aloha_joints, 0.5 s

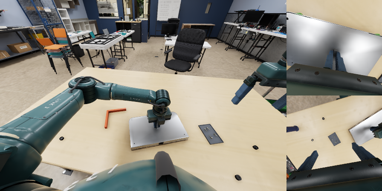R joints -20 129 29 110 -54 81 -146, 391 -308 313, 0 0 -100, 0 100 0, 110. L joints 80 13 -97 93 -102 81 103, 417 -9 54, 3 1 -100, 35 -94 0, 10. Torso joints 355. Base. Head 10 41. Camera 113 15 531, 74 13 -66, 17 -98 0
[1.392, 0.225, -1.702, 1.631, -1.789, 1.422, 1.792, 0.09, -0.344, 2.258, 0.502, 1.926, -0.945, 1.413, -2.546, 1.00, 0.355, 0.000, 0.000, 0.000, 0.174, 0.715]

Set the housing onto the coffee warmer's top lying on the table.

[1.383, 0.224, -1.700, 1.622, -1.775, 1.421, 1.782, 0.00, -0.343, 2.256, 0.501, 1.927, -0.945, 1.414, -2.546, 1.00, 0.355, 0.000, 0.000, 0.000, 0.171, 0.715]
